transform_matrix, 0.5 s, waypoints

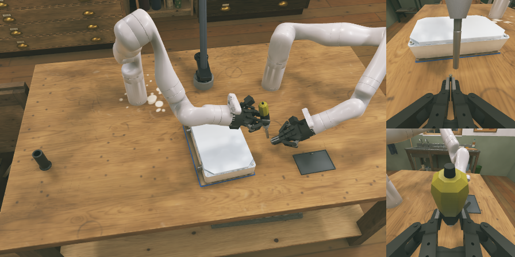R 422 149 204, -8 94 -34, 100 9 2, 32. L 432 235 60, -4 -84 -54, -100 5 0, 2. Camera 1148 -213 1131, -61 8 -79, 14 99 0
right matrix: -0.047 0.996 -0.078 0.422 0.340 0.090 0.936 0.149 0.939 0.017 -0.343 0.204; gripper: 0.032
left matrix: -0.024 -0.999 -0.038 0.432 -0.535 0.046 -0.843 0.235 0.844 0.000 -0.536 0.060; gripper: 0.002

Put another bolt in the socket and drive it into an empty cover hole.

right matrix: -0.047 0.996 -0.079 0.422 0.339 0.090 0.937 0.149 0.940 0.018 -0.342 0.205; gripper: 0.000
left matrix: 0.003 -1.000 0.003 0.421 -0.449 -0.004 -0.894 0.226 0.894 0.001 -0.449 0.061; gripper: 0.000
